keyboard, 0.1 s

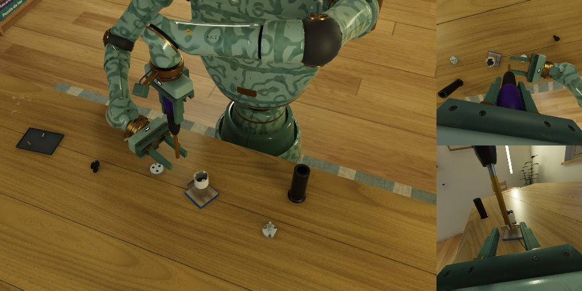R -124 912 728, 74 14 -66, -66 0 -75, 44. L -115 737 722, -1 100 -1, -67 0 74, 35. Base. Camera 989, -1 76 65, 100 1 0

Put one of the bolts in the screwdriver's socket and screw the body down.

L> d1 r2 s1 x34
